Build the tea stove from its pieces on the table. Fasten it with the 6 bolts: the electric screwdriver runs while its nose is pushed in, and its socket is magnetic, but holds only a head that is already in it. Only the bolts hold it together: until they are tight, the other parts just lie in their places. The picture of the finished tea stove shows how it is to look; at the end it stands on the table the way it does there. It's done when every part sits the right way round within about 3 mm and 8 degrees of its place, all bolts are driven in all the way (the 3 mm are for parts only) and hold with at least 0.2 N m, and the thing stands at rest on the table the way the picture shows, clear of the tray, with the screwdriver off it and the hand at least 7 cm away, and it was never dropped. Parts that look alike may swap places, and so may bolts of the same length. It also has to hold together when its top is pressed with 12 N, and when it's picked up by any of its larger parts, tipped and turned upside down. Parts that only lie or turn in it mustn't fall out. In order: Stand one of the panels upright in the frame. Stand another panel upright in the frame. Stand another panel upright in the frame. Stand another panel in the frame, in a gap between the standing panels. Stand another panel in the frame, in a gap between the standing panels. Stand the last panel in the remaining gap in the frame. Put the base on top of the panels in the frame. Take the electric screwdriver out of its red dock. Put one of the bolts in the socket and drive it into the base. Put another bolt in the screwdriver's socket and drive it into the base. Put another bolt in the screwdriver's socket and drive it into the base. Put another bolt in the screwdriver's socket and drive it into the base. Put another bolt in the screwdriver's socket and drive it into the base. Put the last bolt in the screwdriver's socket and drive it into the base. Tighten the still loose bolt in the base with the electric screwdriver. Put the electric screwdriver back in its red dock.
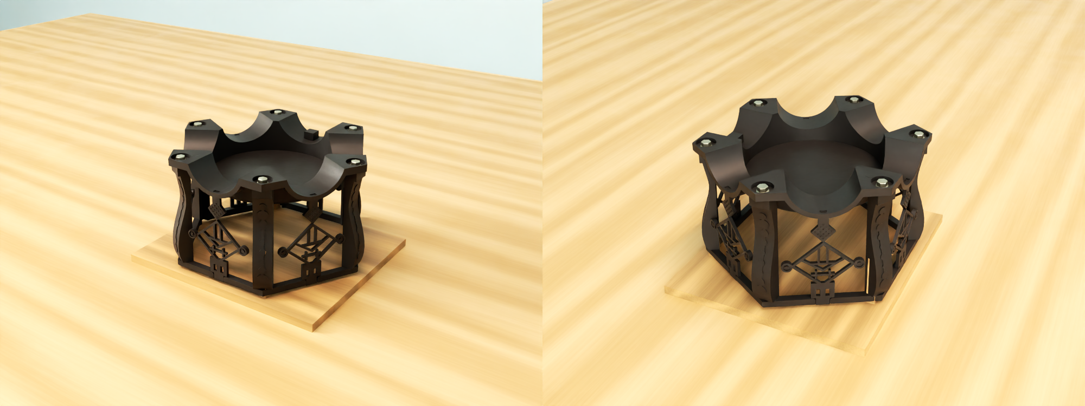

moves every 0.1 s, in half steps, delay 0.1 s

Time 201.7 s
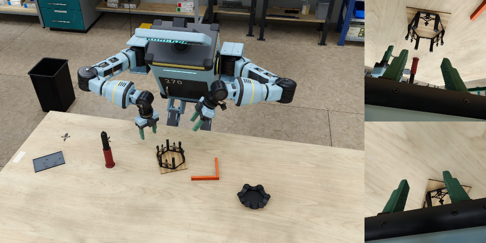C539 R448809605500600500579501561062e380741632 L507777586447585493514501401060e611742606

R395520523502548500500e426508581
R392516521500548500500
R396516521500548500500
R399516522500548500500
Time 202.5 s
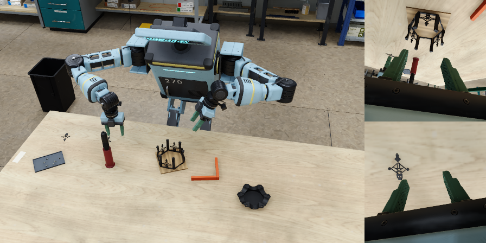C539 R403817616500600500600500492062e354746670 L507777586447585493514501401060e611742606

R438524514500532500500 Le500498500
R460526508500522500500e494508527
R479524502500512502500
R493522503
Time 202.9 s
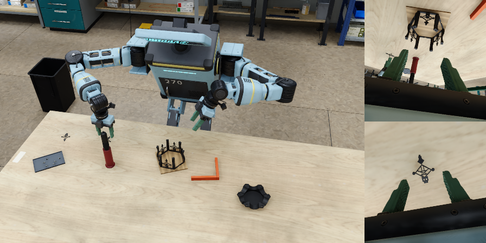C539 R391822619500600500596500470062e351746681 L507777586447585493514501401060e611742606

hold
R500502500
hold
hold
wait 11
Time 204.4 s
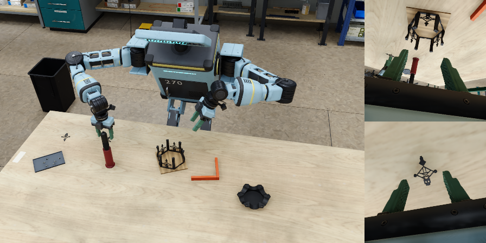C539 R391824619500600500595500470062e351747681 L507777586447585493514501401060e611742606

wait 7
R500504500
R500508500
R502516502
R502524502
R500524500
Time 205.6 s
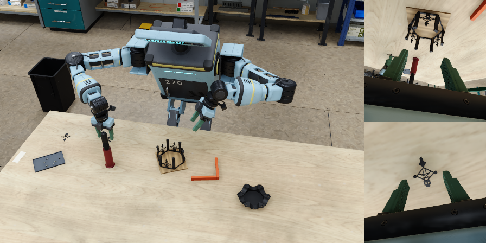C539 R391826619500600500595500470062e351748681 L507777586447585493514501401060e611742606

R500520500
R502516500
R502510500
R500504500
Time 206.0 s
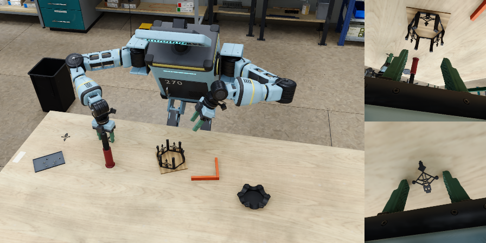C539 R391830619500600500595500470062e352749680 L507777586447585493514501401060e611742606

hold
hold
R500502500500500500482
hold
hold
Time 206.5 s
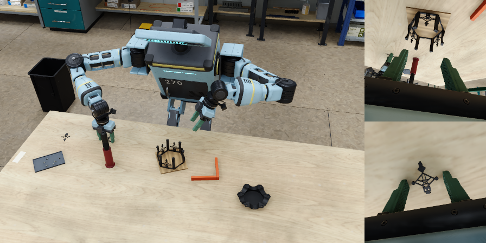C539 R391831619500600500595500470062e352749680 L507777586447585493514501401060e611742606

hold
hold
hold
R500502500500500500495
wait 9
R500500500 L498500500500502500460
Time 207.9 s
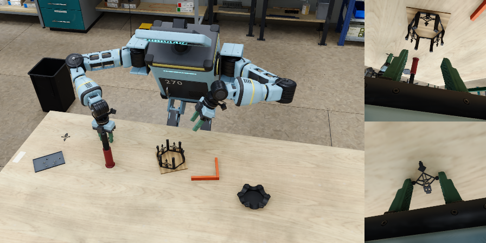C539 R391831619500600500595500470048e352749680 L507777586447585493514501401060e611742606

R500494500 L494500501496506499500
R502484500500502498500 L489500502492512498500
R515468497503506495500 L480498506486522497500
R530458492506512489500 L470498508478534498500e475492483
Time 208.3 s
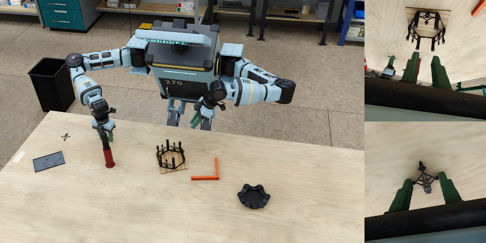C539 R392828619501600500595499469047e352749680 L505777587448585493507496400020e610742605

R554456485510522482500 L462498508474542497500
R577458475511530474500 L457500510472546496500
R588458471514536470500 L457502510471548494500
R591452466515538466500 L458496508468550496500
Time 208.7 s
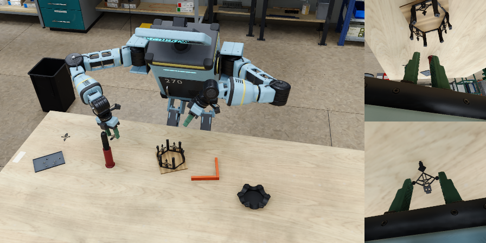C539 R405819615517598506586488451048e353746674 L497777589447585493475477406020e603741600

R590452467515538466500 L458496508468550496500
R592450470517538467500 L460498508470548496500e461490480
R592448470519536467500e516496460 L460496508470548496500
R594448470523534468500 L458496508470548496500
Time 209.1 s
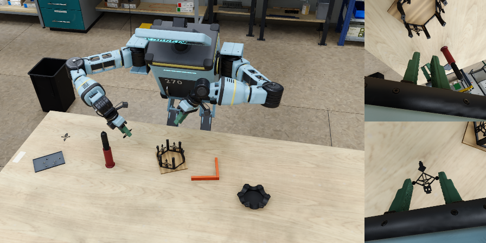C539 R426808608543590509564477427047e356747665 L488776591448585493442459430020e594740595

R594448470527532467500 L456496507468548496500
R592452470531532468500e526506452 L456498507471548494500
R592450468531530468500 L460494506473544494500
R592452468531528470500 L466496507476538497500
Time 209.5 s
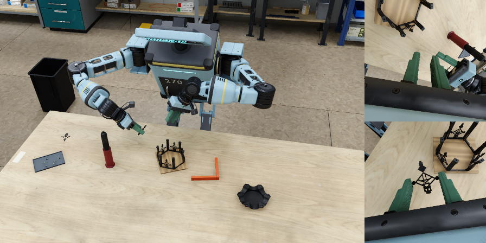C539 R446796600566574513538482409047e361746654 L478775592448585493421449466020e584738591

R586454471530526472500 L476498505484528499500
R575456474526524475500e523508468 L487500503490516498500
R553468480518518481500 L494502501494508499500
R533480486511512488500 L498500500
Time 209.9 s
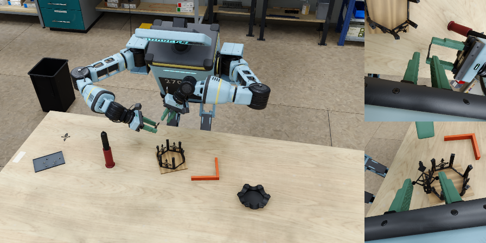C539 R464786594582556513518497402047e367749645 L474775593448585493416448487020e578738590

R516490491506506493500
hold
hold
hold
hold
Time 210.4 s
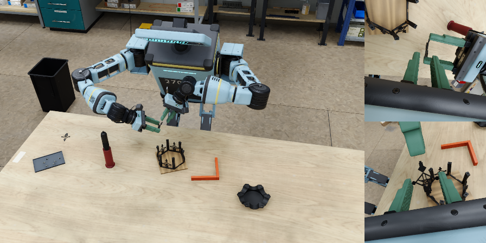C539 R467785593584552512514500401047e369750643 L473775593448585493416447488020e578738590

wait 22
L498502500
L494506499
L490514500
L488518500500498500500
L484518501
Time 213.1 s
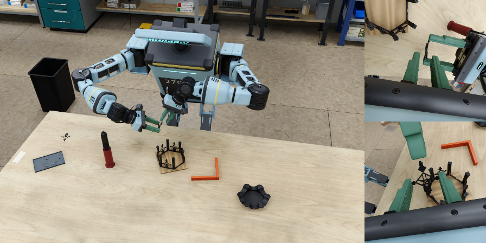C539 R467785593584552512514500401047e369750643 L472776593448585493416447488020e577739589

L484518501
L486518499
L490514500e488500498
L494510501500498500500
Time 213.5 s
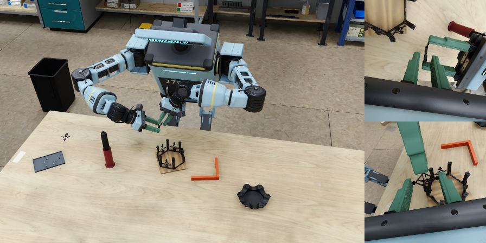C539 R467785593584552512515500401047e369750643 L469780593448585492416447487020e574741588

L496504499
L498500500500500500500
hold
hold
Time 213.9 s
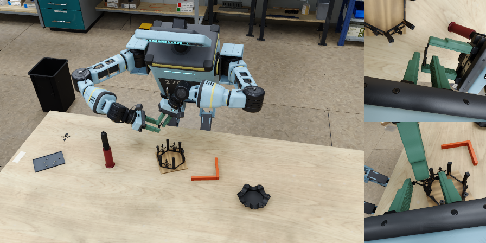C539 R467784593584552512515500401047e369750643 L468782593448585492416448486020e573740588

L500500500500500500480
hold
hold
hold
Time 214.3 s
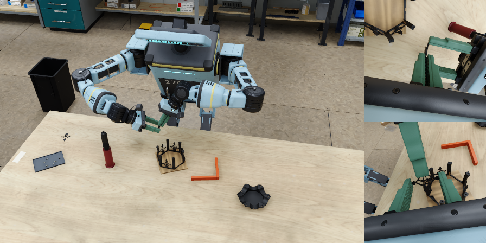C539 R467785593584552512514500401048e369750643 L468782593448585492416448486002e573740588

hold
hold
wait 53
R500500500500500500515
R500500500500500500513
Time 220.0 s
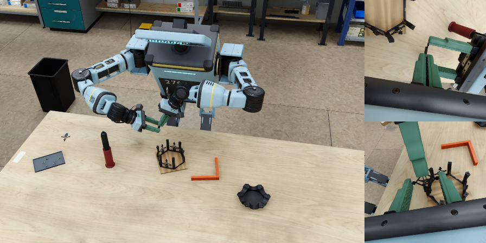C539 R467785593584552512515500401047e369750643 L468782593448585492416448487002e573740588

hold
hold
hold
R496498499
R490494498
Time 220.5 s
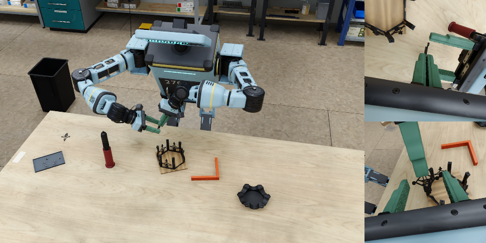C539 R467785593584552512515500401060e369750643 L468782593448585492416448486002e573740588

R476488495
R462482494498498502505
R443480499493494505500 L498502498500500498500
R427482506486492507497
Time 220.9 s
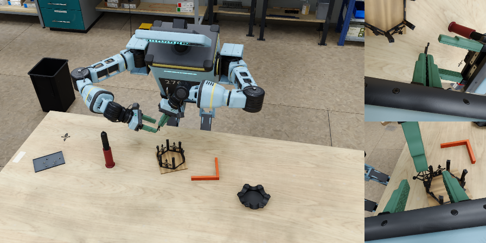C539 R462782592584553512515499401065e367750645 L468782593448585492416448486002e573740588

R415490517481488512500 L498510491502498490500
R406500530476482518500e466480554 L496522481505496476500
R401506533474480519500 L491536463510492463500
R399510532474478517500 L488546449512490453500
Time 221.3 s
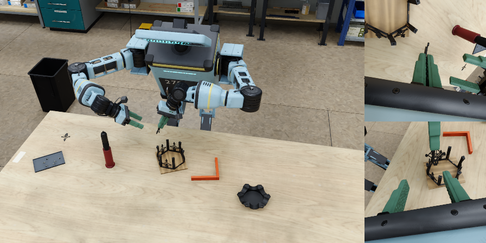C539 R444780596578562512525487404062e361746655 L467784591456590493412456484002e568739587

R400516531476476518500 L488552449510490449500
R402522529480474518500 L491552455509490455500
R405526527482472519500e486494540 L494550470507492467500
R405526527482472519500 L498548481504496480500
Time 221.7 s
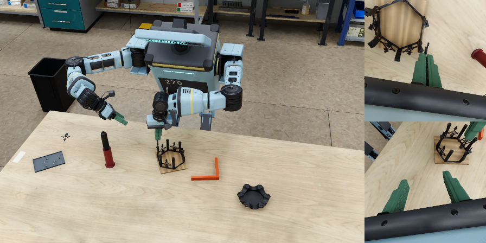C539 R422783603566574512543475413062e355746667 L465795580490600499404490475002e547738587

R406526530480472520500 L500536490500498492500
R408530532481472521500 L500528498
R406530530482472519500 L498512500
R403530525482474519500 L500504500500500500500
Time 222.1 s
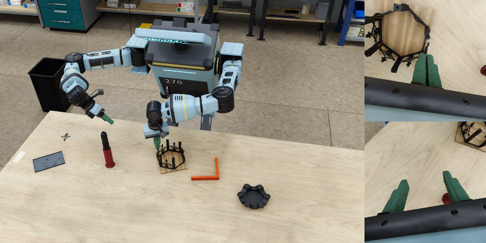C539 R401789610552584513564471429062e352745677 L464803578500600501404500473002e541741588

R399528522482474519500
R401526523482472519500
R404528521482472519500
R407528518481472521500
